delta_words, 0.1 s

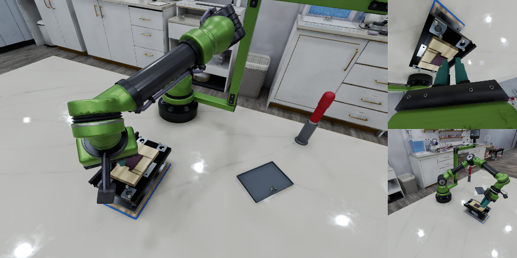R -162 358 276, -21 90 37, -91 -4 -42, 17. Camera 500, 4 67 74, 100 -6 0

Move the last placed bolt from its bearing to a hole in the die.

R left 6 near 7 tipaway 1 ccw 9 tipleft 1
